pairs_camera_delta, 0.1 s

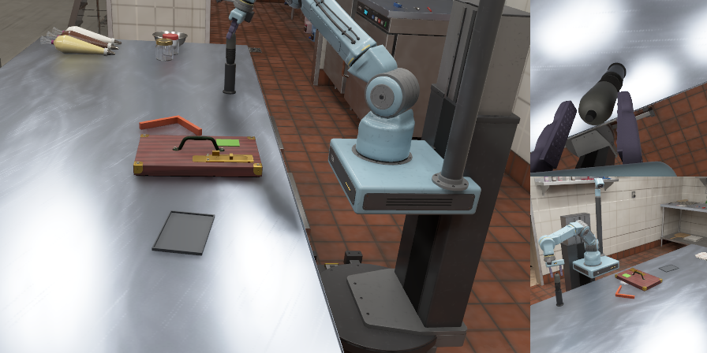R -113 -502 1916, -40 80 44, 16 -42 90, 46. Base. Camera 586, 7 -90 -43

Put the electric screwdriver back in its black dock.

position x=+2 y=-28 z=-13 | base forward=+0 left=+0 turn_left=+0.0
